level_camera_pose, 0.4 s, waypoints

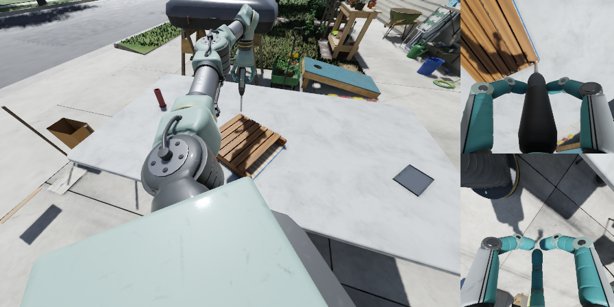R 512 323 -211, 0 100 0, 98 0 -21, 10, tips 0 -13 133, 11 6 133, -11 6 133. L 60 367 745, 0 100 -1, -79 1 61, 28, tips 0 23 133, 21 -13 133, -16 -9 132. Base. Head 67 50. Camera 1355, 0 77 63, 100 0 0
R628581197500600500598500479010t500500500i500500500m500500500 L515592436500600499421501561028t500500500i500500500m500500500 B500500500 E500500

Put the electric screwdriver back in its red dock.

L515588436499600499421500561013t500484489i478513483m519512484
